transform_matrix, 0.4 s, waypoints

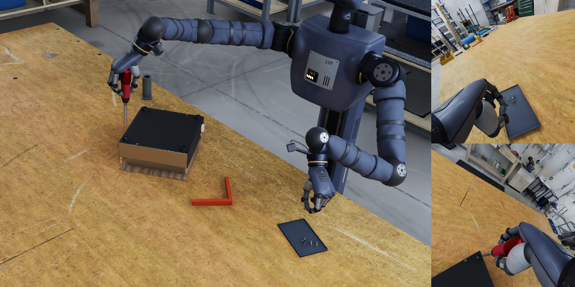R 734 -349 308, -4 0 -100, 90 -44 -4, 22, tips 16 29 123, 24 66 124, 6 66 124, -10 43 56, -22 42 51. L 559 279 86, 24 -11 -96, -41 -91 0, 0, tips 17 -39 106, 19 -51 108, 6 -45 63, -10 -43 56, -22 -42 51. Base. Camera 1741 876 1152, -64 -53 -55, -67 74 6
right matrix: 0.441 0.897 -0.043 0.734 0.897 -0.441 -0.003 -0.349 -0.022 -0.037 -0.999 0.308; gripper: 0.022; thumb: 0.016 0.029 0.123; index: 0.024 0.066 0.124; middle: 0.006 0.066 0.124; ring: -0.010 0.043 0.056; little: -0.022 0.042 0.051
left matrix: 0.877 -0.413 0.244 0.559 -0.397 -0.911 -0.114 0.279 0.270 0.003 -0.963 0.086; gripper: 0.000; thumb: 0.017 -0.039 0.106; index: 0.019 -0.051 0.108; middle: 0.006 -0.045 0.063; ring: -0.010 -0.043 0.056; little: -0.022 -0.042 0.051
base: 0.000 0.000 0.000

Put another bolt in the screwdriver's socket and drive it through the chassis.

right matrix: 0.481 0.876 -0.044 0.716 0.877 -0.481 -0.004 -0.385 -0.025 -0.037 -0.999 0.309; gripper: 0.007; thumb: 0.017 0.047 0.117; index: 0.022 0.057 0.122; middle: 0.006 0.060 0.121; ring: -0.011 0.044 0.055; little: -0.021 0.041 0.051
left matrix: 0.856 -0.457 0.240 0.571 -0.440 -0.889 -0.124 0.251 0.270 0.001 -0.963 0.085; thumb: 0.020 -0.051 0.099; index: 0.022 -0.040 0.100
base: 0.000 0.000 -0.072
